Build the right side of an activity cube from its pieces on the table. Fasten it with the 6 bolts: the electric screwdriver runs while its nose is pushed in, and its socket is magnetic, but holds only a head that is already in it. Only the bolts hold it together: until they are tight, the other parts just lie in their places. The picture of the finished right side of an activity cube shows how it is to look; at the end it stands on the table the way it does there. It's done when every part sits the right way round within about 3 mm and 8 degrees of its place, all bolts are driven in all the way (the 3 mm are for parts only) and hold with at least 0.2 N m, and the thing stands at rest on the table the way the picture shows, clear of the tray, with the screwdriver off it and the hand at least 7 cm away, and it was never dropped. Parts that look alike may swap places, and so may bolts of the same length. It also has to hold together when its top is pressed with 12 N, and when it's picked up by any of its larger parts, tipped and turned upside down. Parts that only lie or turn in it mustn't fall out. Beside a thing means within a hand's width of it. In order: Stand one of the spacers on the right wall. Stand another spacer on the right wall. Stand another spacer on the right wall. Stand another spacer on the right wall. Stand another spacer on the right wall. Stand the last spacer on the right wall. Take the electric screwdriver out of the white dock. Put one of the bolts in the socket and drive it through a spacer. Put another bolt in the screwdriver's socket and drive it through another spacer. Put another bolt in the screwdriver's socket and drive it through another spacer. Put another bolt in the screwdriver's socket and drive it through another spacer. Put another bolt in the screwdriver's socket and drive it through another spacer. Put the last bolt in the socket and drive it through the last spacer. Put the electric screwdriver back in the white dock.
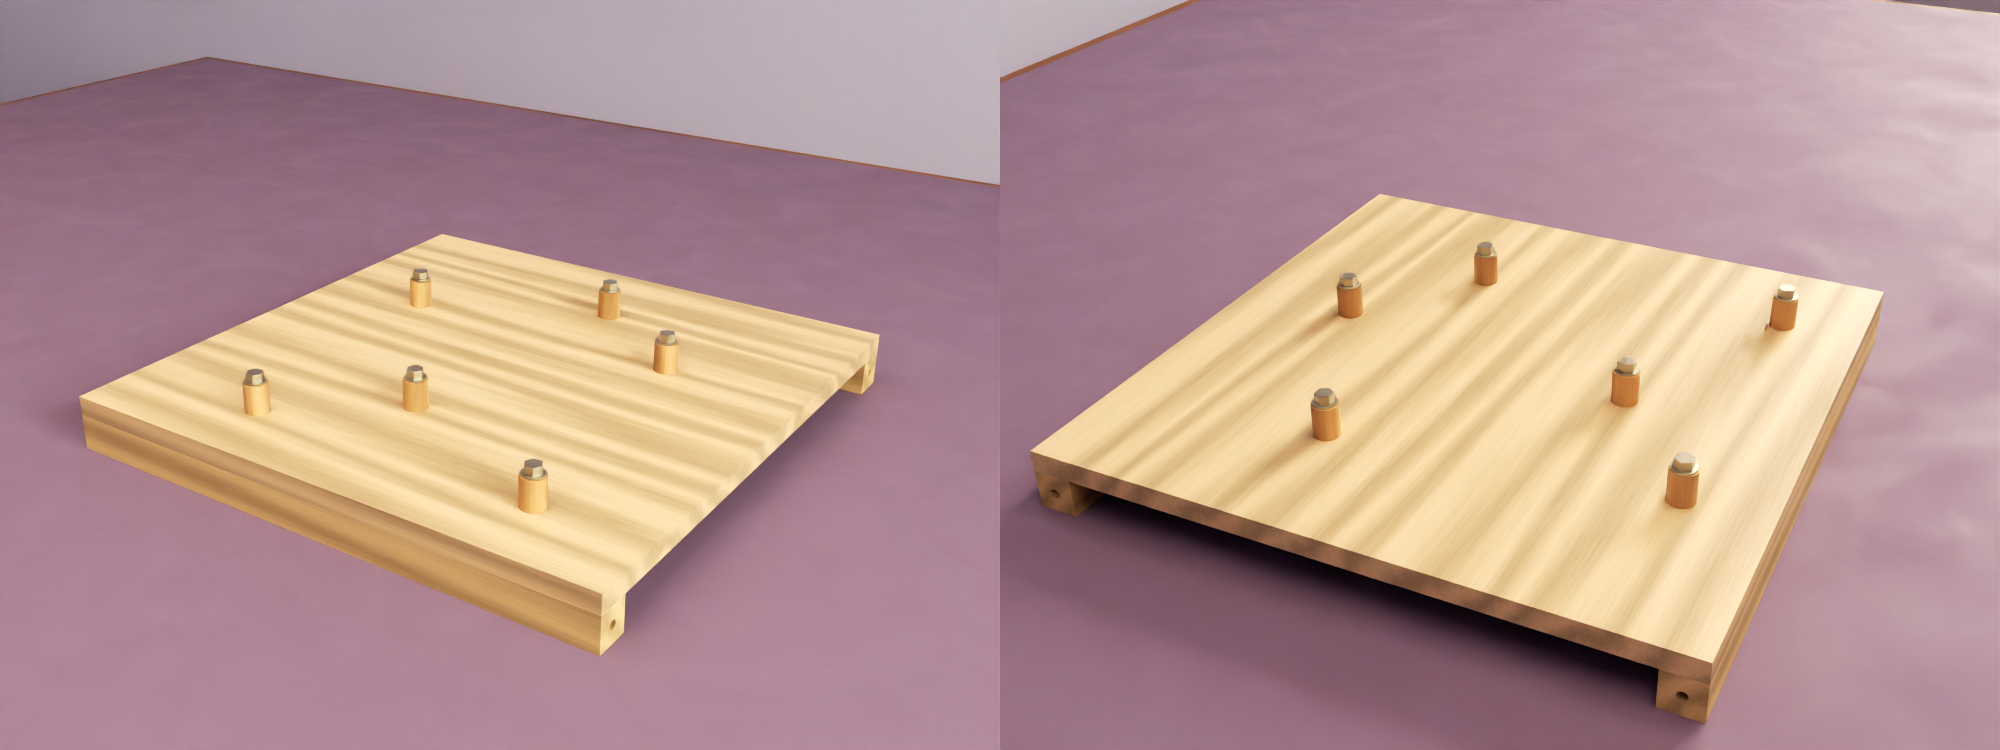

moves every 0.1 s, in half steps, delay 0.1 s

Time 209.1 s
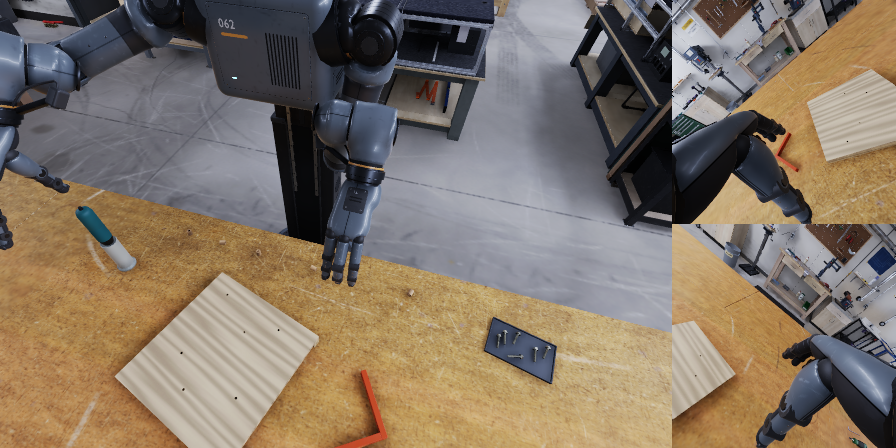C550 R378605337499600500471500404096t517487622i529606624m506607625r482607621e345593434 L501629336498600499529501596096t517513622i529394623m506393625r482393621e506641422

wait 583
B500500501
R503500498 L504500502e491498501 B499500505
R512500492500498500500 L511500502500498500500e466494503 B497500512
R520500487500494500500 L520500506500494500500e435484502 B494500521
R527498483500494500500 L527500509500494500500e409472499 B493500528
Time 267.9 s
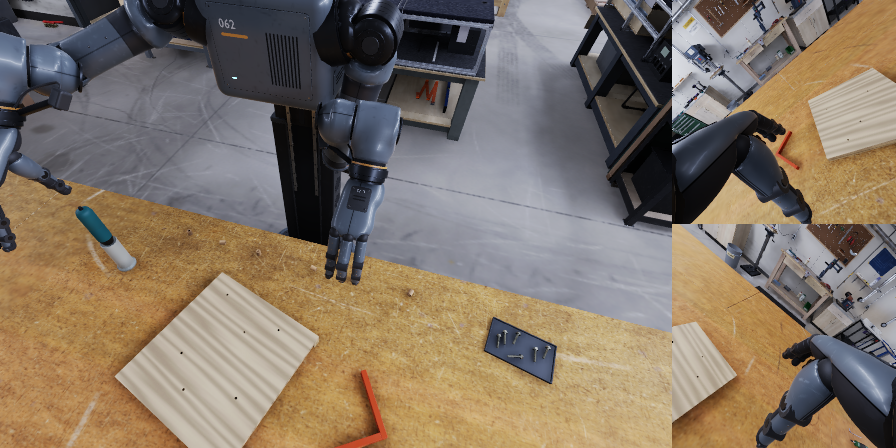C550 R381605335499600500474500403096t517487622i529606624m506607625r482607621e346593431 L505629337498600499526501596096t517513622i529394623m506393625r482393621e503640423

R498500501500500500500 L497500499500500500500 B500500498
R494500502 L493500500
hold
hold
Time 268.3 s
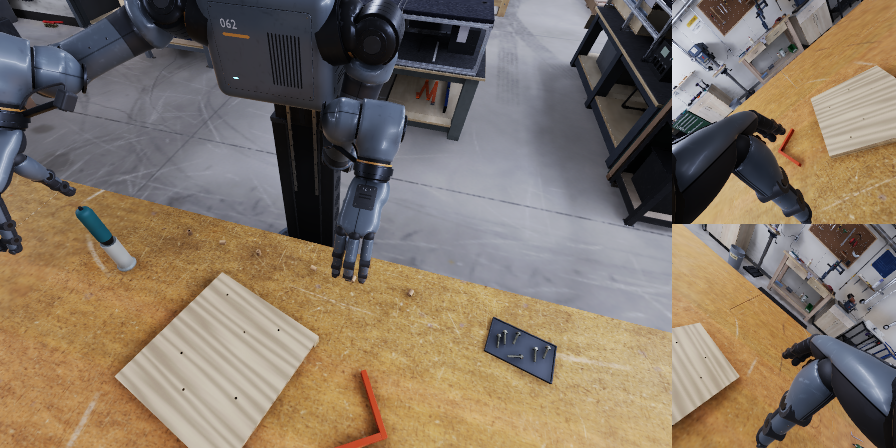C550 R381605335499600501474500403096t517487622i529606623m506607625r482607621e346593431 L505629337498600499526502596096t517513622i529394623m506393625r482393621e503640423

hold
R503500498
L500502500
L501502502
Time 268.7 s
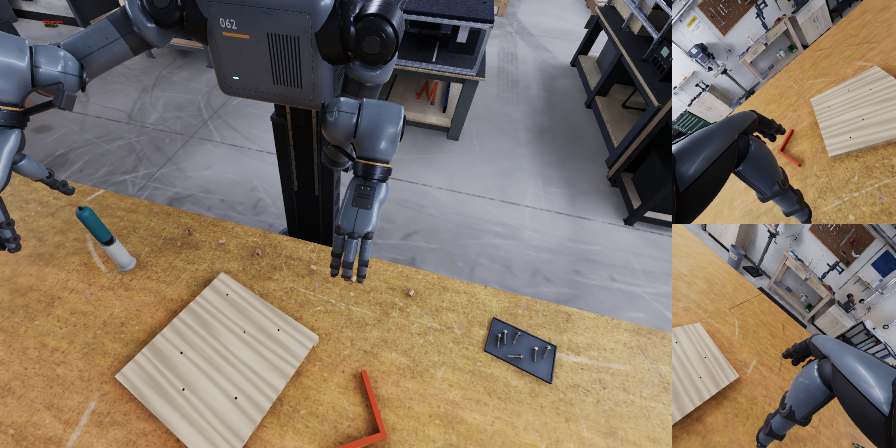C550 R381605335499600501474500404096t517487622i529606624m506607625r482607621e346593431 L505629337498600499527502596096t517513622i529394623m506393625r482393621e503640423

R500498500
hold
R500500500 L500500500
hold
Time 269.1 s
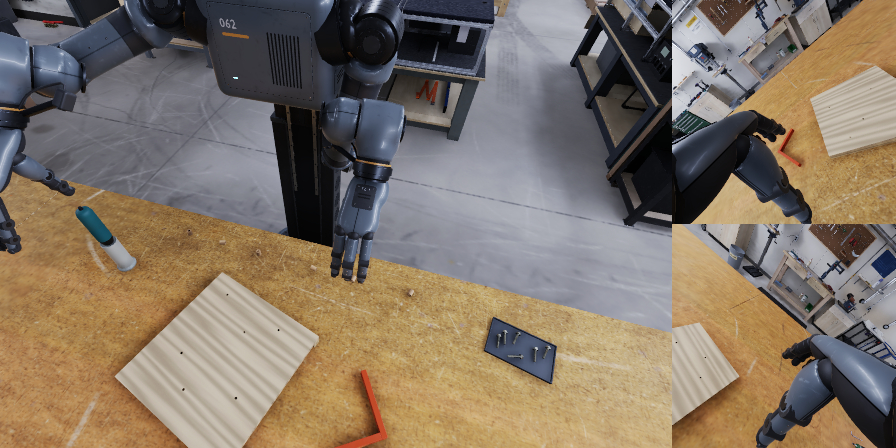C550 R381605335499600501474500404096t517487622i529606623m506607625r482607621e346593431 L505629337498600499527501596096t517513622i529394623m506393625r482393621e503640423

hold
hold
hold
hold
hold
L500500500
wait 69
L502502496500498500500
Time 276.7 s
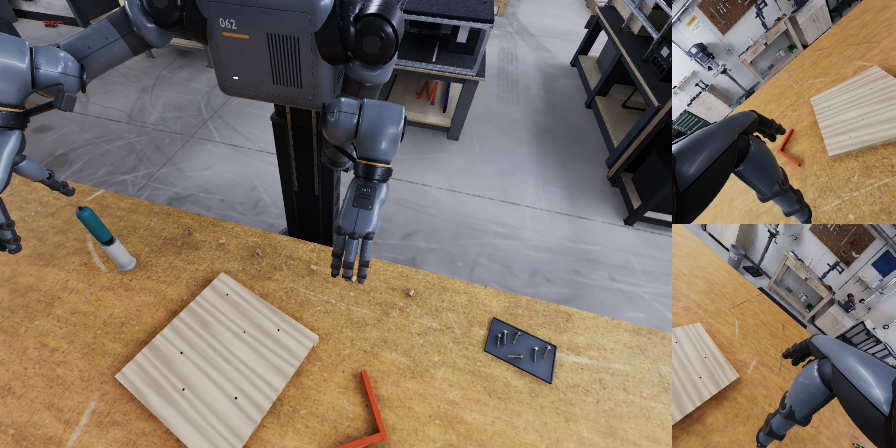C550 R381606335499600501474500404096t517487622i529606623m506607625r482607621e346593431 L505629337498600499527501596096t517513622i529394623m506393625r482393621e503640423

L506506491499496498500e522504500
L512508485498496497500e540508500
L519512481496494498500e553508501
L523516476495490496500e562506503
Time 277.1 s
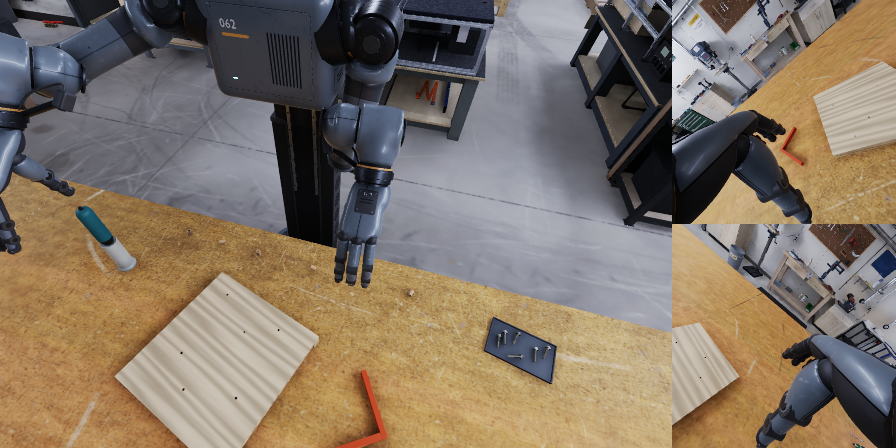C550 R381606335499600500474500404096t517487622i529606624m506607625r482607621e346593431 L507631334500600497523502597096t517513622i529394623m506393625r482393621e511642423

L525520472495490496500e574504504
L528524470495490496500e586498504
L533526469496488498500e594492506
L536530472496488498500e601484506
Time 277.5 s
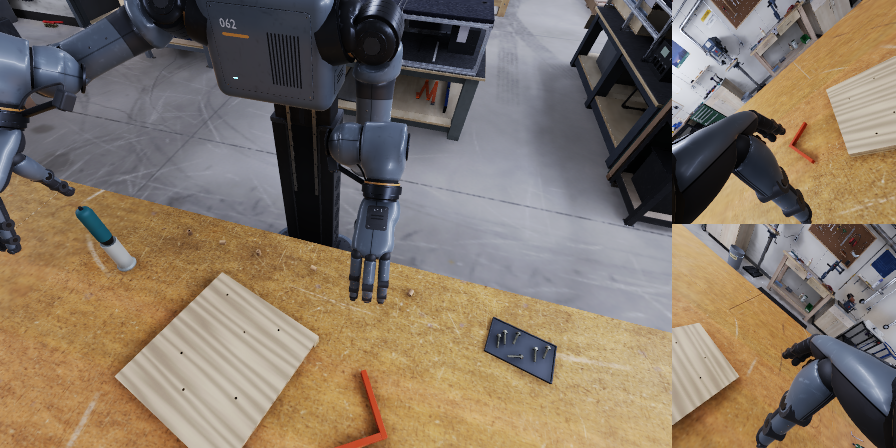C550 R381605335499600500474500404096t517487622i529606624m506607625r482607621e346593431 L514636328503600495515505599096t517513622i529394623m506393625r482393621e529641423

L539530472494488499500e607476507
L540532474496488500500e609466506
L544534476498490501500e608454504
L546534480499490503500e603444505
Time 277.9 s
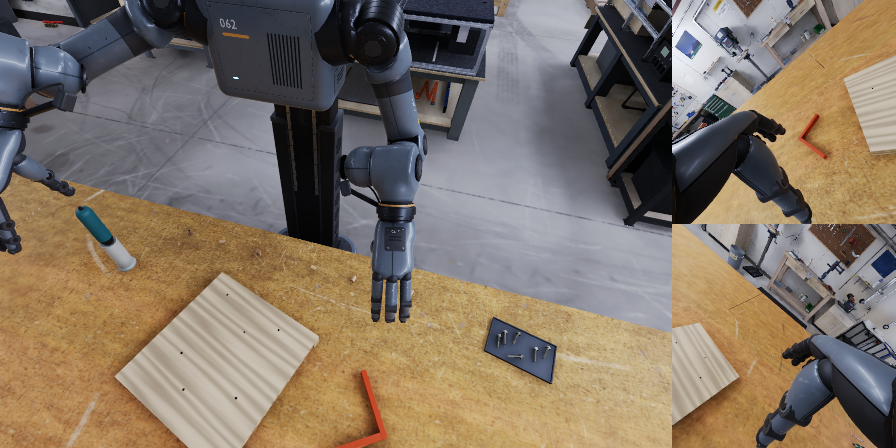C550 R381605335499600500474500404096t517487622i529606624m506607625r482607621e346593431 L523643322505600493507506600096t517513622i529394623m506393625r482393621e552634424

L548532483500488504500e597438502
L548528486502486503500e587432498
L546524487502486503500e578428495
L546520490503488505500e569426496
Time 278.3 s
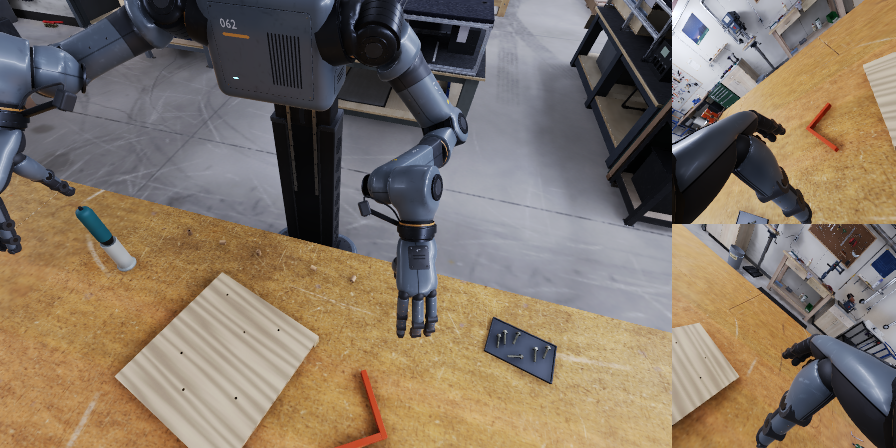C550 R381605335499600500474500404096t517487622i529606624m506607625r482607621e346593431 L533650318503600495497505600096t517513622i529394623m506393625r482393621e572619424

L544516491503488505500e558430494
L540512491500488504500e548434493
L534510494502490503500e538440492
L527506494502492503500e528450491
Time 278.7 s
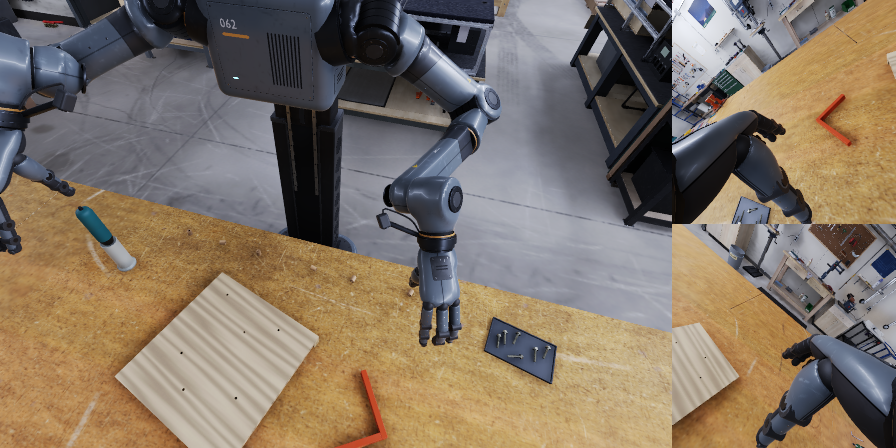C550 R381606335499600500474500404096t517487622i529606623m506607625r482607621e346593431 L542653317499600498488502599096t517513622i529394623m506393625r482393621e582605422

L523504495501494502500e519460492
L517502496501496502500e514472496
L509500499
L503500501500498500500
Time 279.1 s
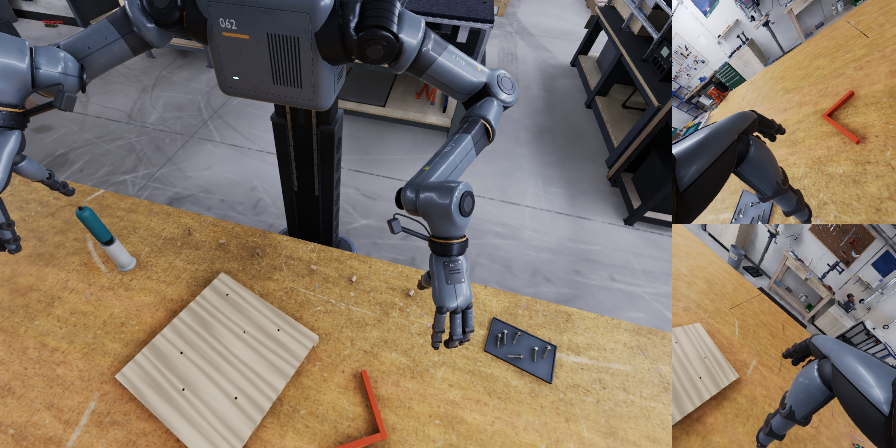C550 R381606335499600501474500404096t517487622i529606624m506607625r482607621e346593431 L545653316498600499485501599096t517513622i529394623m506393625r482393621e586599421

hold
L500500500
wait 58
B500500501
R505500497 L504500502e502492503 B498500506
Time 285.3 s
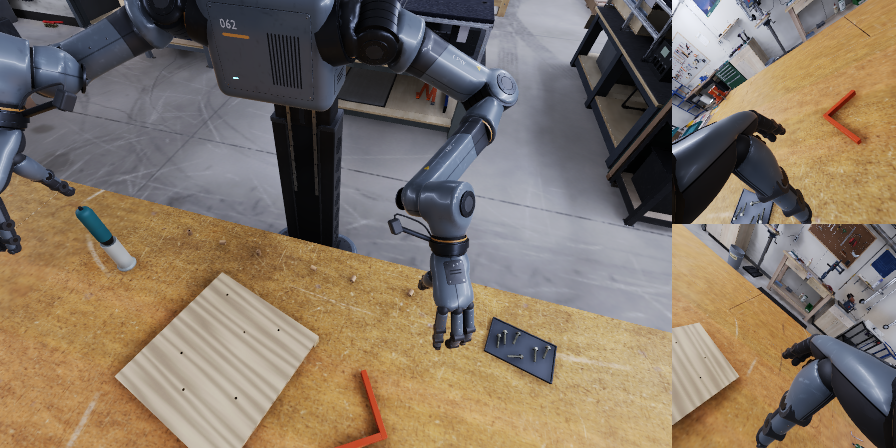C550 R381606335499600500474500404096t517487622i529606623m506607625r482607621e346593431 L546653316498600499484501599096t517513622i529394623m506393625r482393621e585599421

R512500492500498500500 L514500507500498500500 B496500513
R523498488500494500500 L526500514500494500500 B495500522
R531498485500492500500 L532500520498492501500 B493500529
R531500482500494500500 L532500520498494501500 B491500535
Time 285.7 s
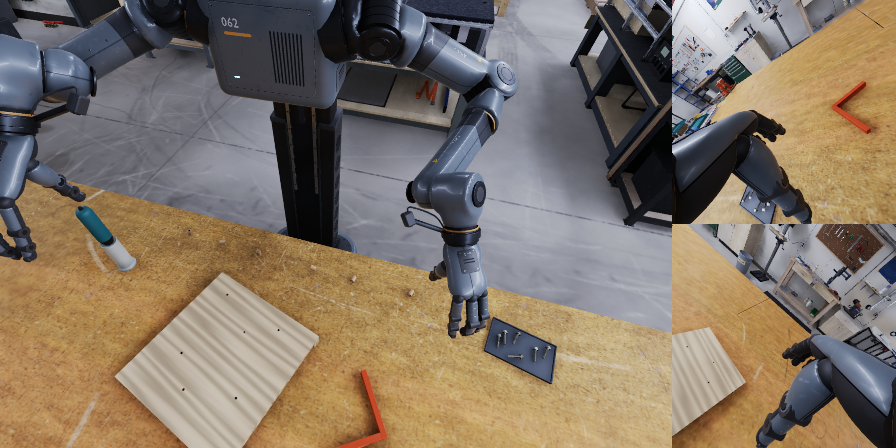C550 R393606330499600501483500401096t517487622i529606623m506607625r482607621e350593423 L558653325498600498475501597096t517513622i529394623m506393625r482393621e588598433

R529500486500494500500 L529500519500494500500 B489500540
R526500488500494500500 L525498520500494500500 B488499546
R527498490500494500500 L523498521500494500500 B486499552
R528498491 L523500521500496500500 B485499557
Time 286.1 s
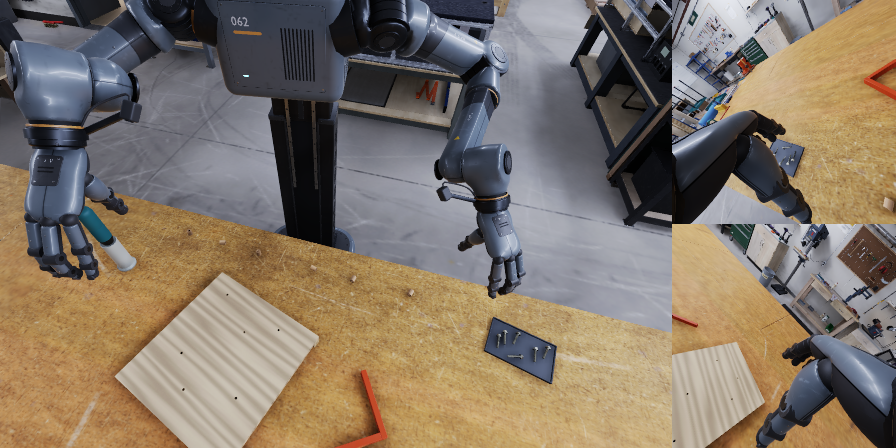C550 R418606323499600501501501400096t517487622i529606623m506607625r482607621e361593407 L582653348499600498458501591096t517513622i529394623m506393625r482393621e591597461

R524498494498496501500 L520500520500496500500 B483499561
R523500495497494499500 L517500520500496500500 B482499566
R521498496499496498500 L516500521500496500500 B481499571
R521498499500496500500 L513500520500496500500 B480499574
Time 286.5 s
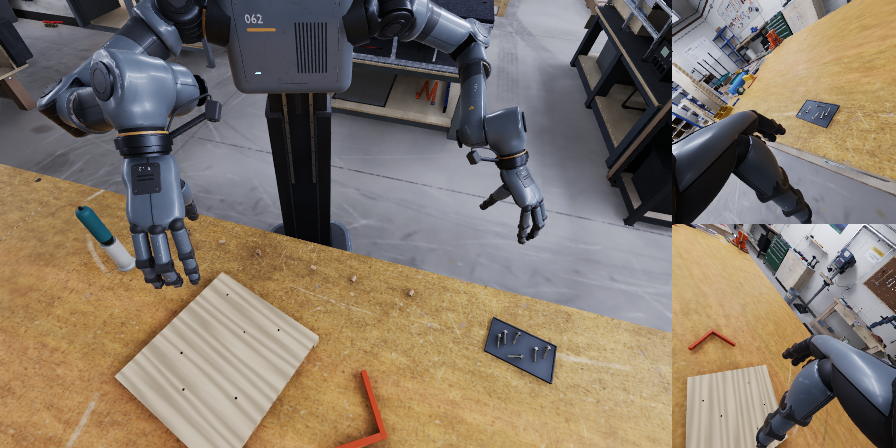C550 R453605322499600500523500403096t517487622i529606623m506607625r482607621e377594392 L606653385499600497439501579096t517513622i529394623m506393625r482393621e587596496

R521500499500496500500 L510500520500496500500 B479498578
R519500500 L509498518500496500500 B479498581
R516500502500498500500 L507498515502496499500 B479498582
R508500502500498500500 L504500509 B478498582
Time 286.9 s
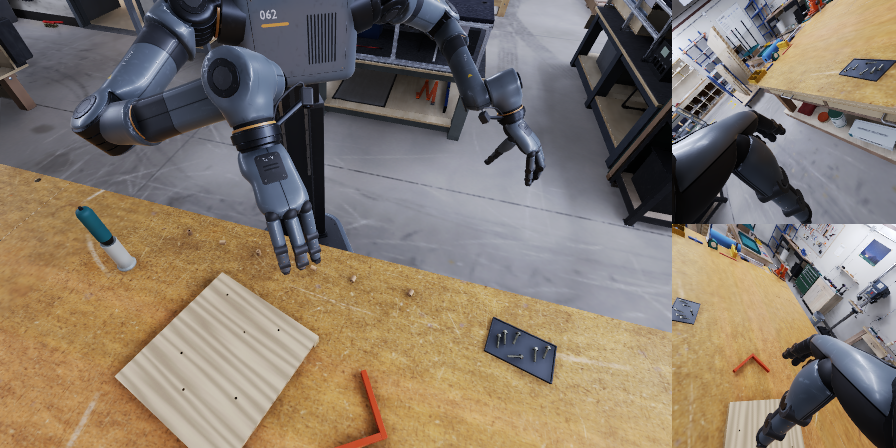C550 R492606332499600500548500412096t517487622i529606623m506607625r482607621e401594379 L623653433499600498420501559096t517513622i529394623m506393625r482393621e574596534

R503500501500498500500 L500500507e493508504 B477498583
R503498501 L499498506 B477498585
R502498503 L499498506 B477498584
B478498583
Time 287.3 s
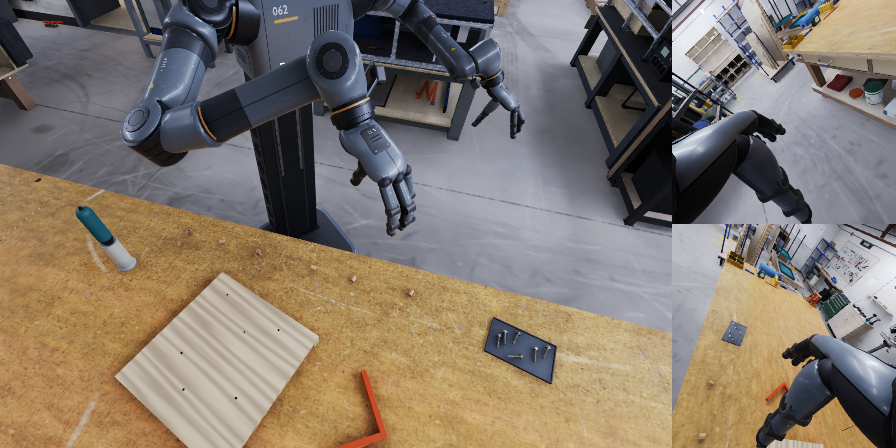C550 R525605352499600499570501428096t517487622i529606623m506607625r482607621e425594373 L625653484500600498407501537096t517513622i529394623m506393625r482393621e552596569

R497500499 L498500497 B478498581
R494500494 L499498491 B479498580
R491500494 L498498489 B479498577
R488500493499502498500 L500500488500502500500 B480498573
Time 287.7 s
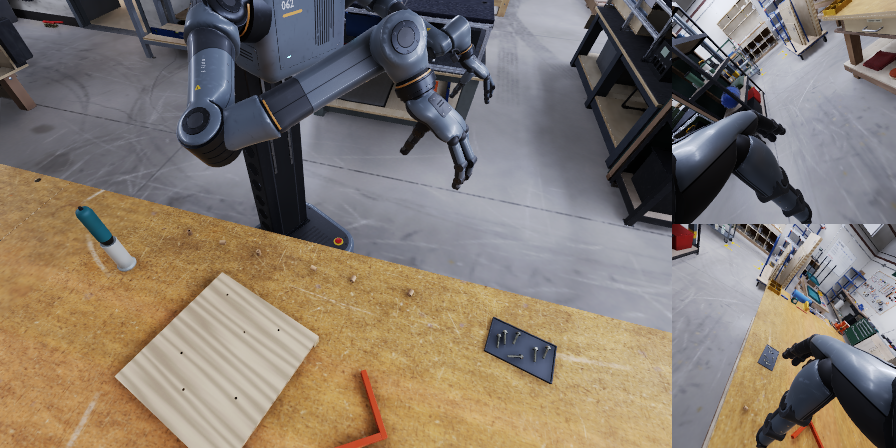C550 R550606377499600499585501447096t517487622i529606623m506607625r482607621e448594374 L616653529501600498401501513096t517513622i529394623m506393625r482393621e524597594

R486500490 L502500484 B481498570
R485500488500504500500 L502498482500502500500 B482498566
R487500487 L504498481500504500500 B483498562
R485500484500504500500 L507500478 B485498556
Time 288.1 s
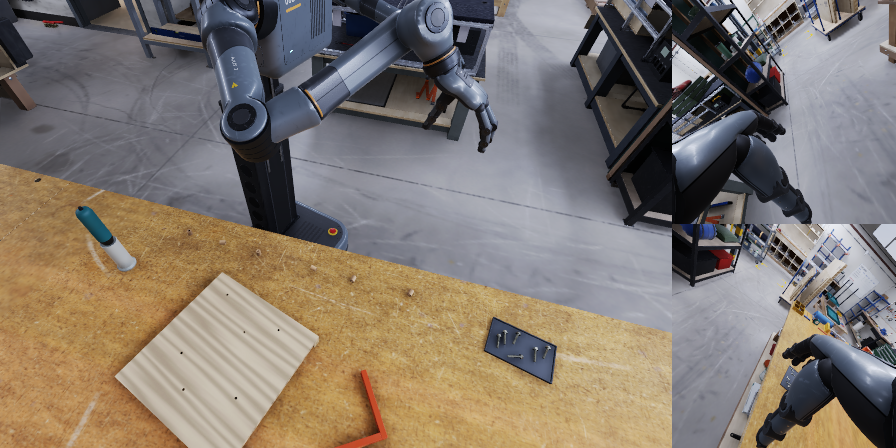C550 R564605401499600499593500464096t517487622i529606623m506607625r482607621e464594379 L601653562501600498400501495096t517513622i529394623m506393625r482393621e499597610

R485500481500504500500 L508500476500504500500 B487498551
R484500479500504500500 L510498475500506500500 B488499546
R485502477500506500500 L511500474500506500500e521496499 B489499540
R483500478500506500500 L514500474500504500500 B491499534
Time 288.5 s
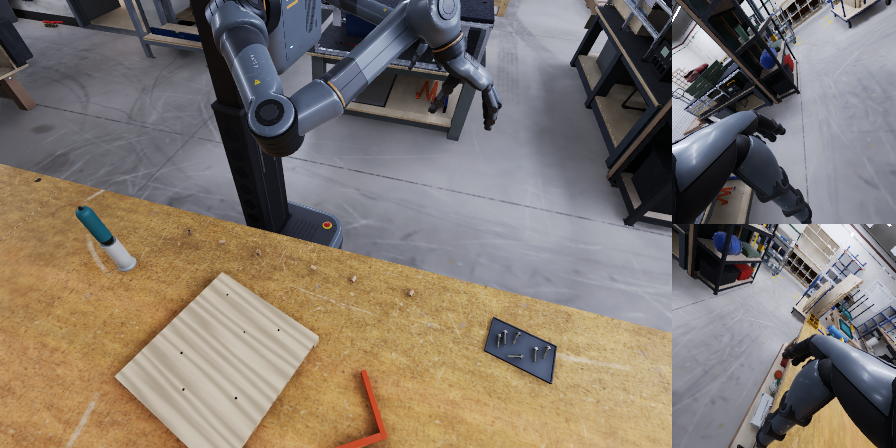C550 R569606415500600498597500474096t517487622i529606623m506607625r482607621e472594382 L588653580501600498401501484096t517513622i529394623m506393625r482393621e482598617

R483500478500504500500 L513500475500504500500 B493499528
R484502475501506502500 L513500472500506500500 B494499522
R485502474501506502500 L516498470500506500500 B496499516
R484500475500506500500 L516500470500506500500e526500500 B498499508
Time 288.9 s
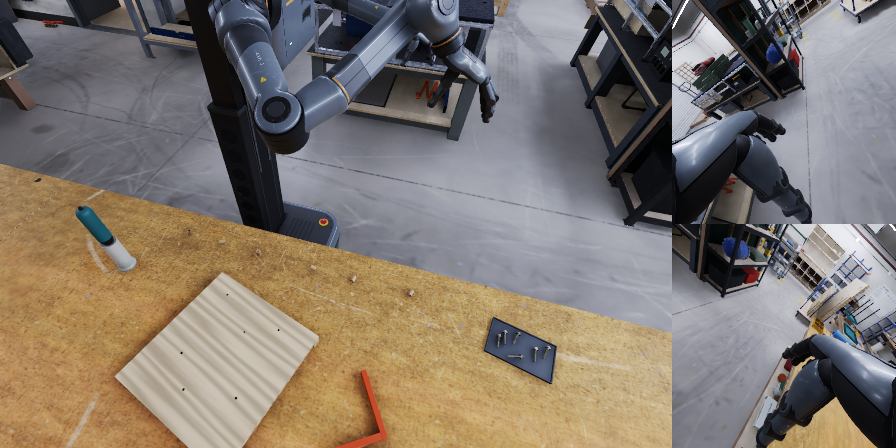C550 R569606420499600499597500476096t517487622i529606623m506607625r482607621e474594383 L583653584501600498402501481096t517513622i529394623m506393625r482393621e477598620

R483500473500506500500 L516500470500506500500
R484500475 L513500472500506500500
R489500483500502500500 L510498482
R495500492500502500500 L505500492
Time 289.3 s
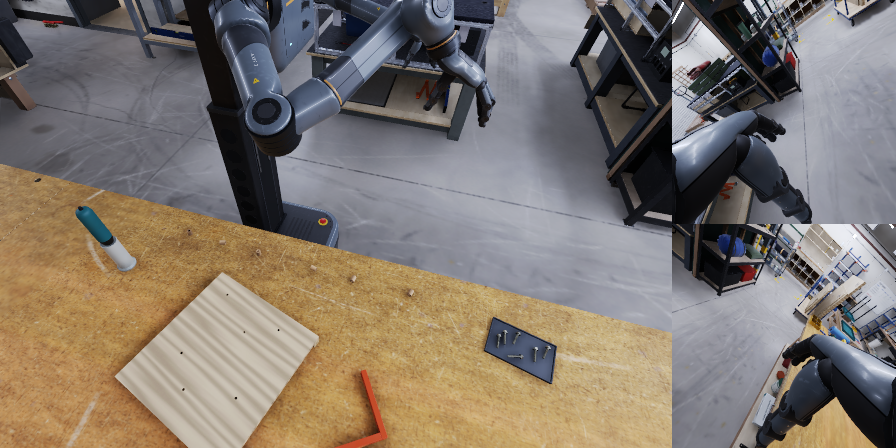C550 R566606415499600499596500474096t517487622i529606623m506607625r482607621e469594381 L586653579501600498401501485096t517513622i529394623m506393625r482393621e481599620

L501500497
hold
hold
R499500498
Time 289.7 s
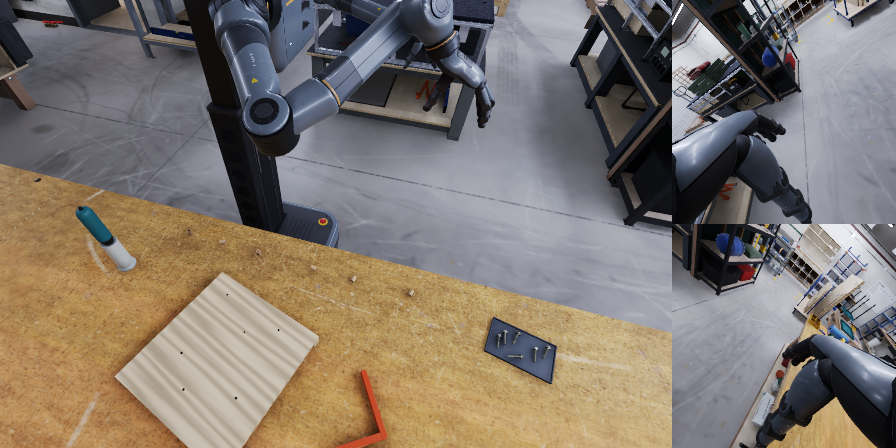C550 R566606415499600499596500473096t517487622i529606623m506607625r482607621e469594381 L586653579501600498401501484096t517513622i529394623m506393625r482393621e482599620

hold
L502500499
L500500500 B500500500
B506500500
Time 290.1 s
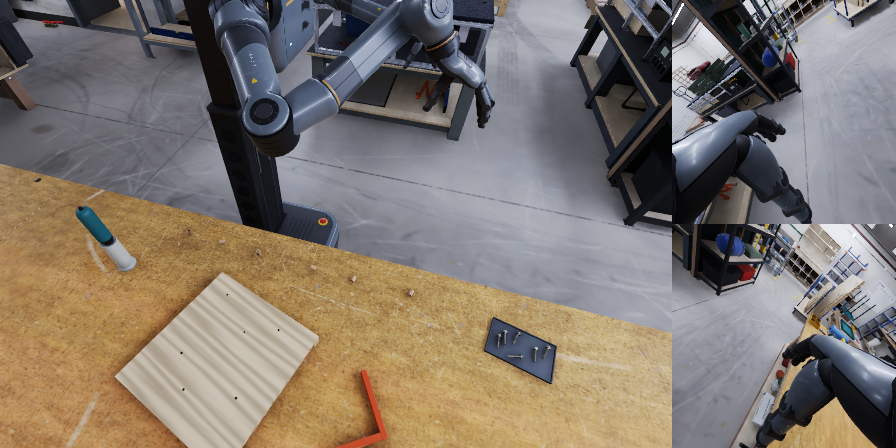C550 R566605415499600499596500473096t517487622i529606623m506607625r482607621e469594381 L586653579501600498401501484096t517513622i529394623m506393625r482393621e482599620

B519500500
B534500502
R516508499 L507504503501498502500 B546501508
R523508506501498502500 L505506511 B554501509
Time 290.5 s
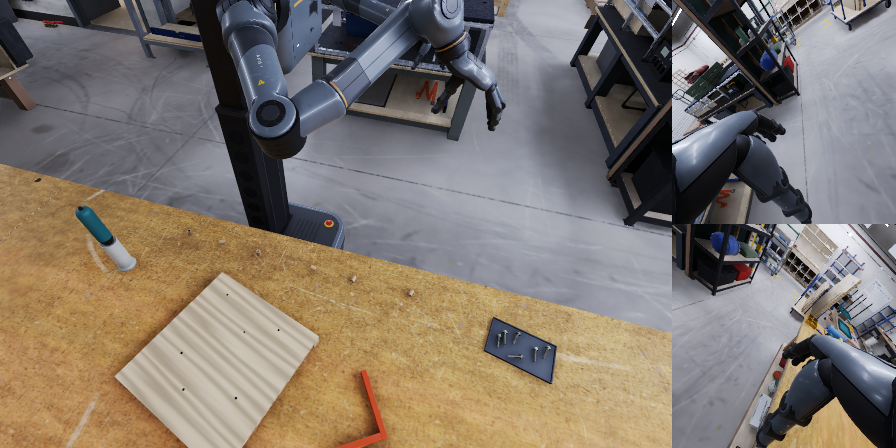C550 R576605409500600499596500472096t517487622i529606623m506607625r482607621e480594377 L599653574502600498401501485096t517513622i529394623m506393625r482393621e495599615

R517502511 L500504512 B557502508
R502498506 L499500506 B555502506
L497498499 B549502504
R490498495 L498496494 B540502501
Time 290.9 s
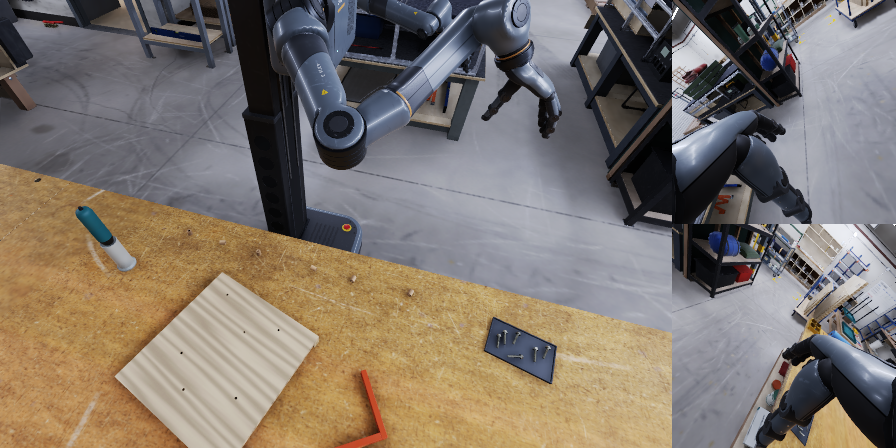C550 R602606405499600499596500474096t517487622i529606623m506607625r482607621e505594371 L621654569501600498401501484096t517513622i529394623m506393625r482393621e516599609

R488498493 L500498493 B526502501
R491496497500502500500 L500498496 B511502500
R486492500 L495496496499502498500 B503502495
R478492493499502498500 L498494489499504498500 B502501488
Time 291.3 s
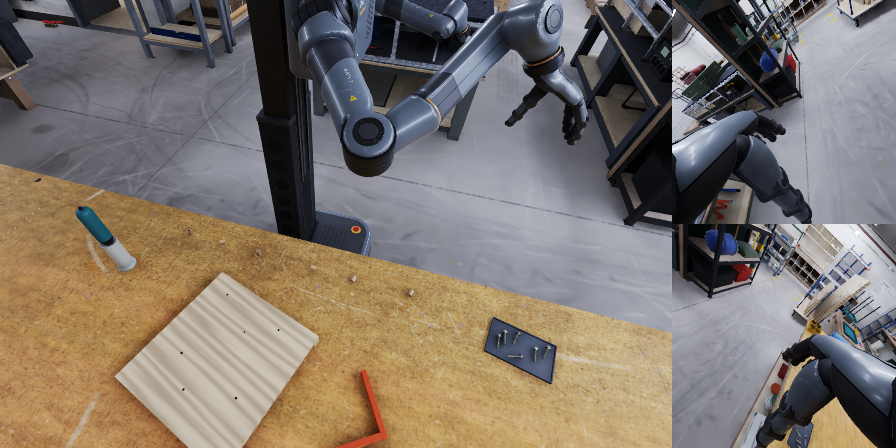C550 R608606402499600499596501473096t517487622i529606623m506607625r482607621e511594369 L629654566501600498401501484096t517513622i529394623m506393625r482393621e523599607

R480498480499504498500 L509498477500506500500 B504501480
R485506469500506500500 L519500466500506500500 B506501473
R487506468501508502500 L521502463500506500500 B508501467
R481502474501506502500 L516500466500506500500 B510501461
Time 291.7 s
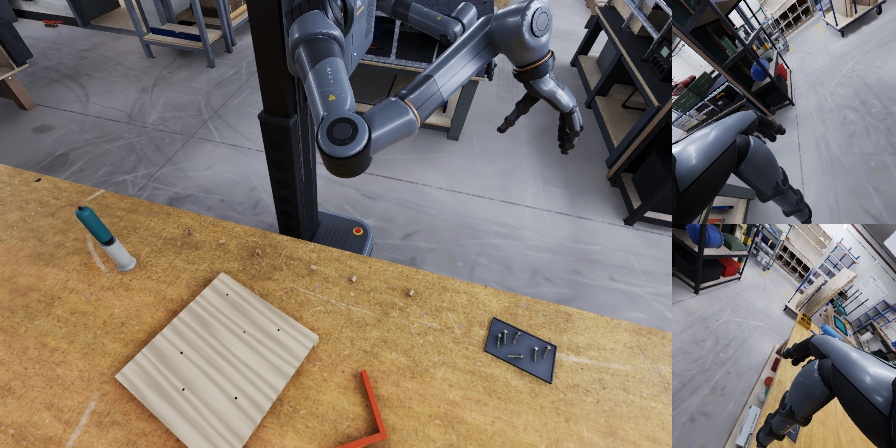C550 R599606388499600499593500463096t517487622i529606623m506607625r482607621e499594365 L638653549501600498400501495096t517513622i529394623m506393625r482393621e538600602

R477496479500506500500 L508498471500506500500 B512501455
R476498482500506500500 L506498472500506500500 B514501449
R478502481500506500500 L508500471500506500500 B515501443
R480502480500506500500 L510502467500506500500 B517500437
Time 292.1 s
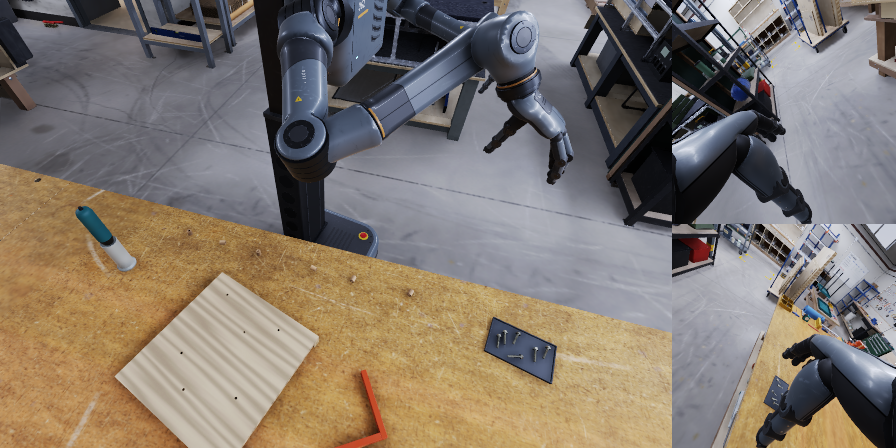C550 R584605368499600499584500446096t517487622i529606623m506607625r482607621e481593362 L651653519500600498401501514096t517513622i529394623m506393625r482393621e563602588

R478502481500506500500 L507500467500506500500 B518500431
R476500485500504500500 L504498469 B519500426
R475498487500504500500 L500498474500504500500 B521500422
R476498489500504500500 L499498477500506500500 B522499417
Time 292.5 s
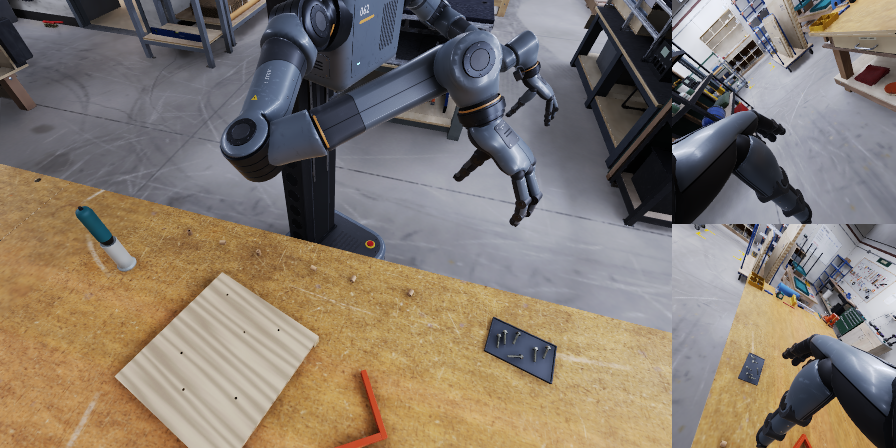C550 R559605345499600499569500428096t517487622i529606623m506607625r482607621e458593364 L661653476500600498407501537096t517513622i529394623m506393625r482393621e591604564

R480500491500504500500e488508508 L499500477e505514485 B522499413
R480502491500504500500 L496500476499504498500 B523499410
R482502495500504500500 L494500483 B524499410
R487500499 L495498489500502500500 B524498407
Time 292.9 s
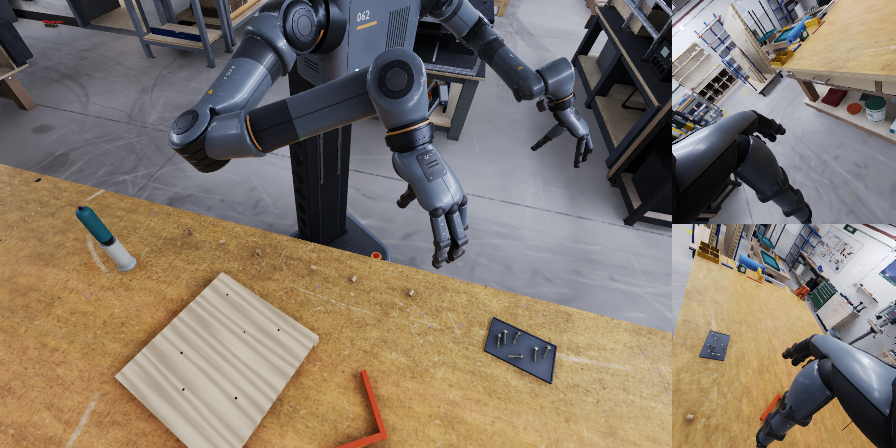C550 R526606327499600500547500412096t517487622i529606623m506607625r482607621e434594373 L659654426499600498421501561096t517513622i529394623m506393625r482393621e615606530

R490500499e499506503 L496498491500502500500 B524498406
R493498500500502500500 B524498407
R497500499 L498500501 B524498410
R503498501 L500498504 B524498410
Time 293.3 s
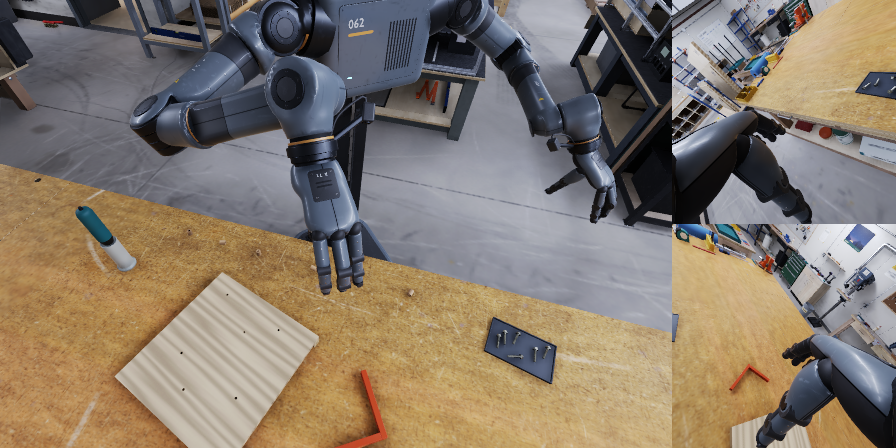C550 R490606318499600500522500402096t517487622i529606623m506607625r482607621e415595387 L645653378499600498440501580096t517513622i529394623m506393625r482393621e630607490

R504500500501498502500 L502498506500498500500 B523498413
R506500498 L503500508 B522498415
R509500499500498500500 L507500510500498500500 B521498419
R512500497500496500500 L510498512500498500500 B521498424
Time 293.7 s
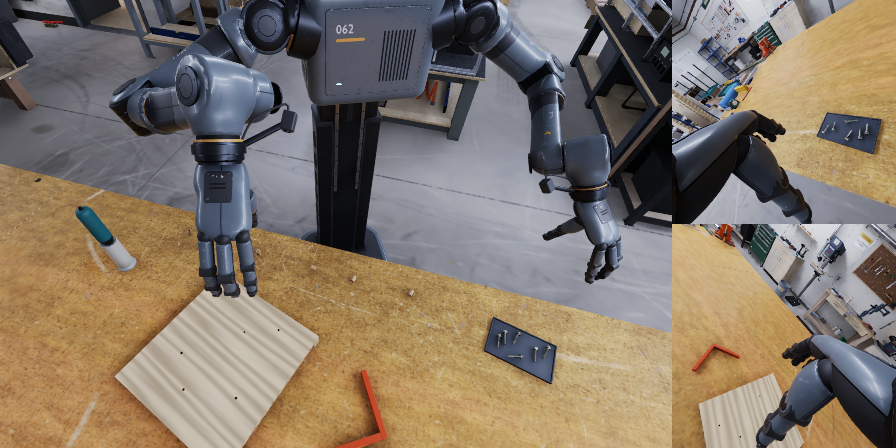C550 R459606318499600501499501400096t517487622i529606623m506607625r482607621e401595402 L623654341498600499460501591096t517513622i529394623m506393625r482393621e634606453

R516498495 L514498515500496500500 B520498429
R519498492498496501500 L517500515500496500500 B518498434
R520500490498496501500 L519500514500496500500 B517498439
R521498489499494498500 L519500519500494500500 B515498445
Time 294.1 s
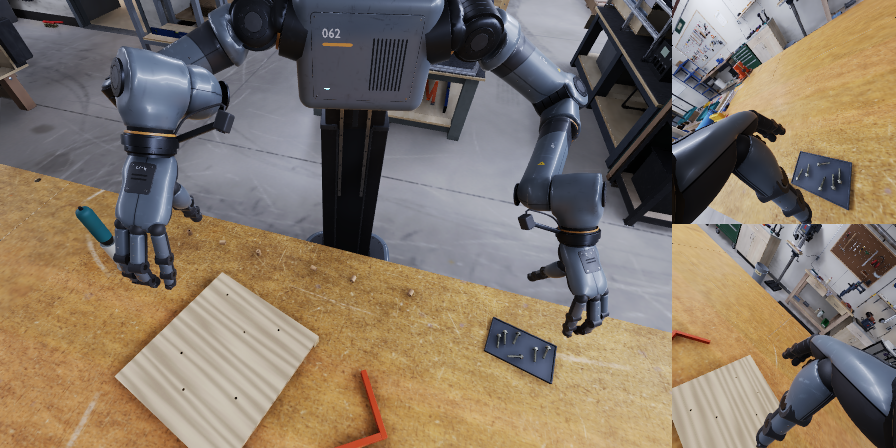C550 R435605321498600500482500402096t517487622i529606623m506607625r482607621e393595414 L601653316498600499476500597096t517513622i529394623m506393625r482393621e632605425

R523500488 L524500518500494500500 B513498452
R525500486500494500500 L526498519499494498500 B512499459
R528500484500494500500 L529498519499494498500 B510499466
R529498482500494500500e505494475 L531500518500494500500e511484524 B508499473
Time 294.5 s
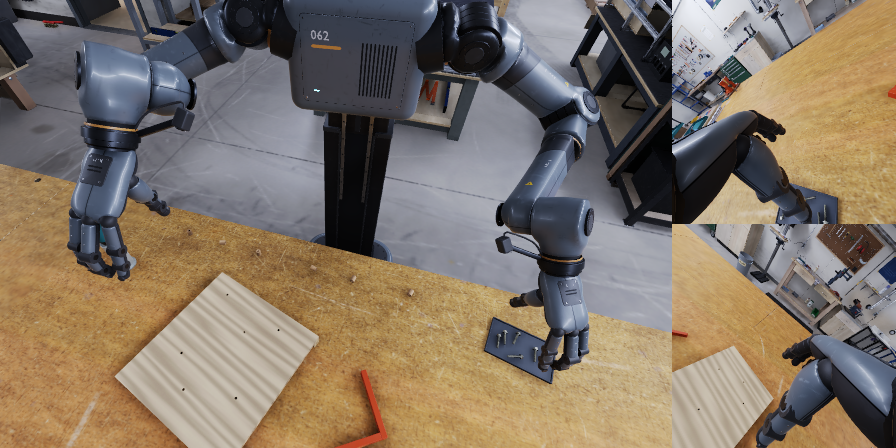C550 R423606324499600501474501404096t517487622i529606623m506607625r482607621e390595420 L588653304498600499484501599096t517513622i529394623m506393625r482393621e628604409

R527498483500494500500 L531500515500494500500 B506499479
R527498483500494500500 L530500516500494500500 B505499486
R527500483500494500500 L530500516500494500500 B502499492
R527498483498494501500 L530500516500494500500
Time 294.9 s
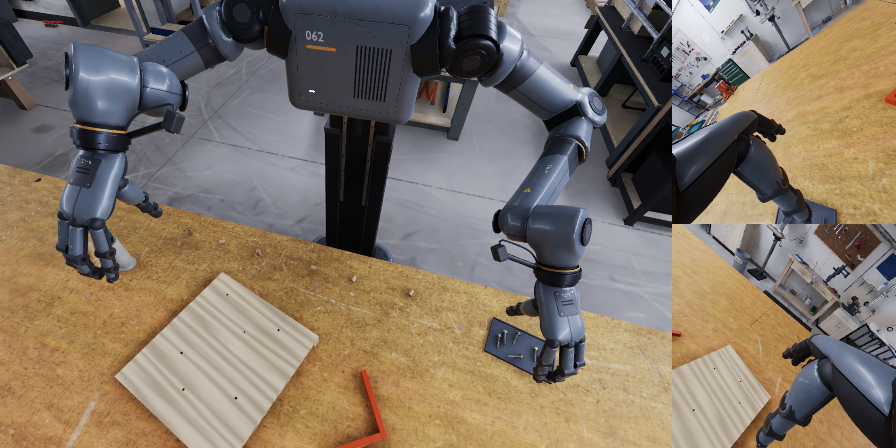C550 R423606322499600501473501404096t517487622i529606623m506607625r482607621e389594418 L587653302498600499484501599096t517513622i529394623m506393625r482393621e628601407

R523498485498494501500 L527500516500494500500e507486522
R518498491 L519500511
R508500495499498498500 L510500505500498500500
hold
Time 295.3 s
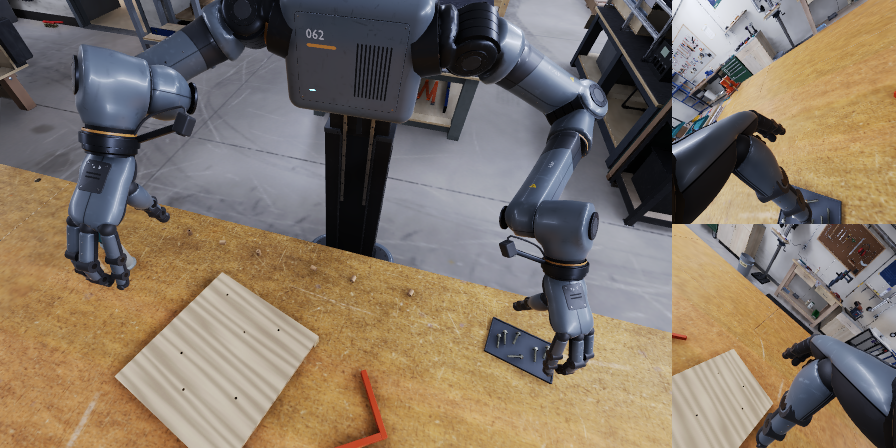C550 R427605320499600500476500403096t517487622i529606623m506607625r482607621e391594415 L592653305498600499481501598096t517513622i529394623m506393625r482393621e629599410

R499502498
R500500500
L501500502
hold
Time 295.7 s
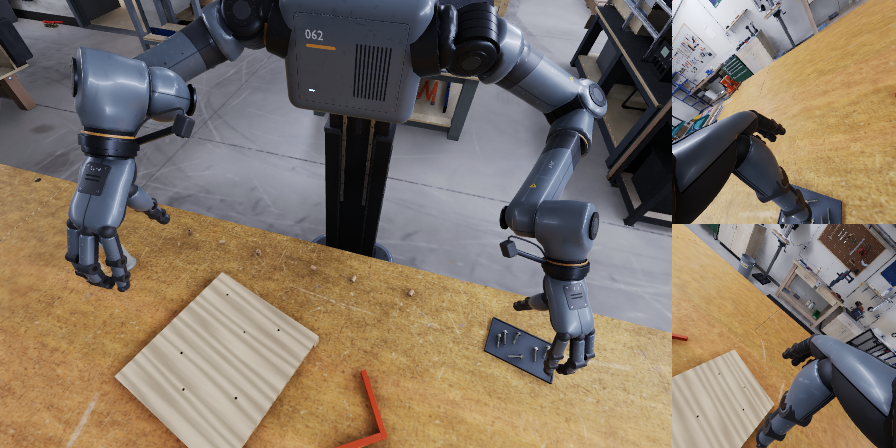C550 R427605320499600500476500403096t517487622i529606623m506607625r482607621e391594415 L592653305498600499481501598096t517513622i529394623m506393625r482393621e629599410

hold
B500500500
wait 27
R500498500 L500498500
Re500508493 Le502508499
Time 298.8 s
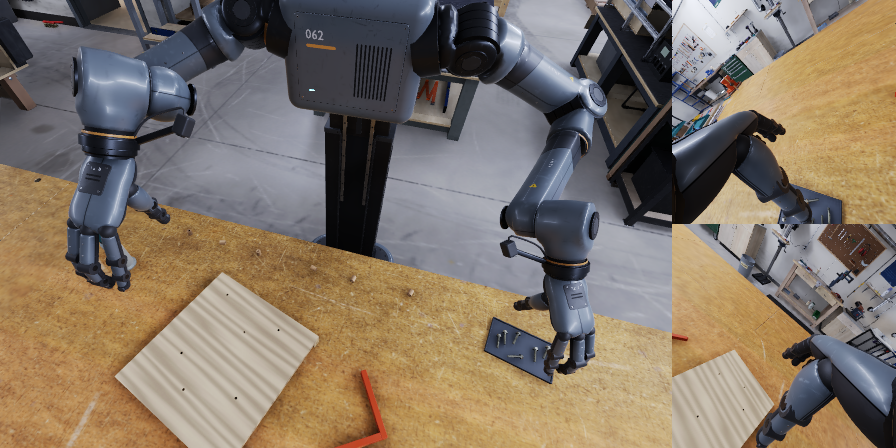C550 R427605320499600500476500403096t517487622i529606623m506607625r482607621e391594415 L592653305498600499481501598096t517513622i529394623m506393625r482393621e629599411

Re500516488 Le504516500
Re500520488 Le506520498
Re500518488 Le506518498
R500500500 L500500500
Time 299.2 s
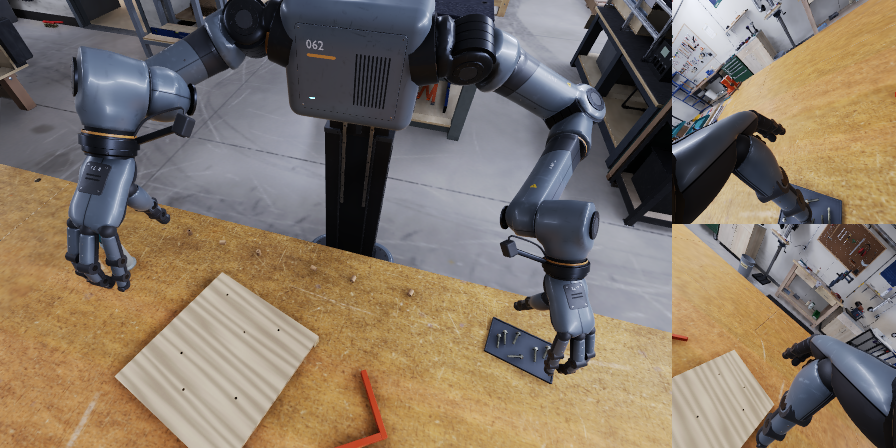C550 R427605320499600500476500403096t517487622i529606623m506607625r482607621e391598413 L592653305498600499481501598096t517513622i529394623m506393625r482393621e630603410

Re500512493 Le503514498
hold
hold
hold
